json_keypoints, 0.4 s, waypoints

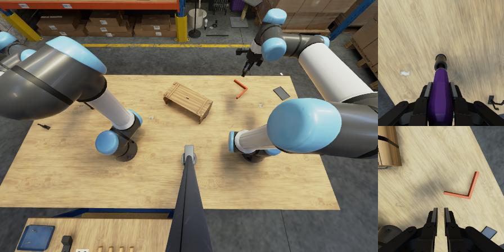R 482 -331 261, 0 1 -100, 83 -56 -1, 11. L 390 736 225, 1 0 -100, -94 33 -1, 28. Camera -103 1 839, 38 0 -93, 1 -100 0
{"right": {"points": [481.6, -331.9, 380.5, 469.0, -321.7, 260.6, 494.6, -339.3, 260.4]}, "left": {"points": [389.7, 736.4, 345.2, 367.9, 744.0, 225.1, 413.1, 728.3, 225.4]}}

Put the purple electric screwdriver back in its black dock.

{"right": {"points": [481.0, -332.6, 380.7, 468.9, -321.9, 260.7, 494.5, -339.5, 260.6]}, "left": {"points": [389.9, 738.5, 328.9, 381.6, 740.4, 208.8, 400.7, 733.7, 209.1]}}
